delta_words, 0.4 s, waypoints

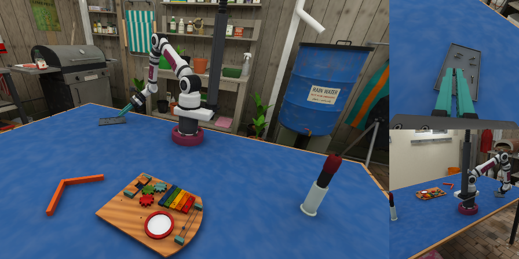R -412 437 993, -70 59 -40, -55 -8 83, 6. Camera 485, 3 46 89, 100 -7 0

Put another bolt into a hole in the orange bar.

R right 12 up 18 near 94 tipaway 11 ccw 25 tipleft 4 close 6
